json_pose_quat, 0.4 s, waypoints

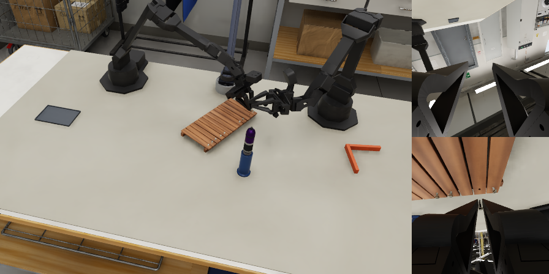R 183 123 57, 28 53 -80, -86 51 4, 6. L 333 134 196, 34 -94 1, 91 33 26, 36. Camera 1261 138 887, -72 -12 -69, -21 98 4
{"right": {"position": [0.183, 0.123, 0.057], "rotation": [0.263, -0.465, 0.827, 0.172], "gripper": 0.006}, "left": {"position": [0.333, 0.134, 0.196], "rotation": [0.628, 0.477, 0.520, -0.329], "gripper": 0.036}}

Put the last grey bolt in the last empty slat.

{"right": {"position": [0.181, 0.122, 0.054], "rotation": [0.259, -0.465, 0.829, 0.174], "gripper": 0.001}, "left": {"rotation": [0.629, 0.477, 0.519, -0.329]}}
